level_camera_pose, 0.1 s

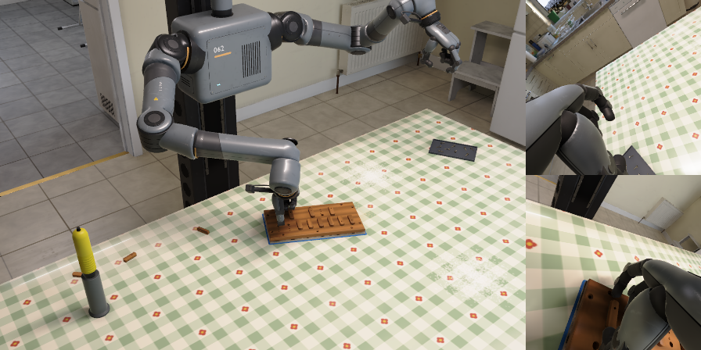R 36 930 1211, 0 100 -3, 11 3 99, 25, tips 17 18 108, 27 75 109, 6 44 75, -13 40 66. L 519 636 1537, 0 100 -1, -77 0 63, 29, tips 17 -15 108, 27 -78 109, 6 -44 75, -13 -40 67. Base. Camera 950, -1 55 84, 100 2 0
R509733553500600497511503599025t500500500i500500500m500500500r500500500 L630659634500600499423500563029t500500500i500500500m500500500r500500500 B500500500

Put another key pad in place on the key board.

R508727552500600497511503599025 L630659634500600499423500563030m500499499
